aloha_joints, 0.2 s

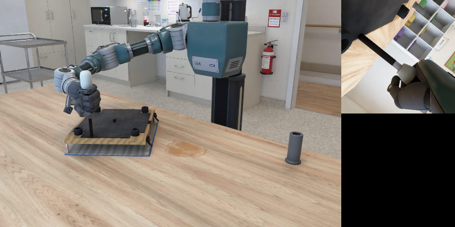R joints 73 35 -78 67 -23 51 1, 686 12 171, 70 70 -11, -71 69 -14, 0, tips 35 64 103, 20 38 67, 5 37 67, -9 33 63, -22 32 59. Torso joints 590. Base. Camera 1159 831 472, -68 -66 -32, -69 72 -1
[1.275, 0.605, -1.369, 1.171, -0.409, 0.890, 0.014, 0.00, 0.035, 0.064, 0.103, 0.020, 0.038, 0.067, 0.005, 0.037, 0.067, -0.009, 0.033, 0.063, -0.022, 0.032, 0.059, 0.590, 0.000, 0.000, 0.000]

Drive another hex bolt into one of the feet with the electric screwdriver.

[1.279, 0.613, -1.363, 1.186, -0.409, 0.887, 0.013, 0.00, 0.034, 0.065, 0.102, 0.020, 0.046, 0.057, 0.005, 0.045, 0.061, -0.010, 0.042, 0.055, -0.022, 0.040, 0.048, 0.590, 0.000, 0.000, 0.000]
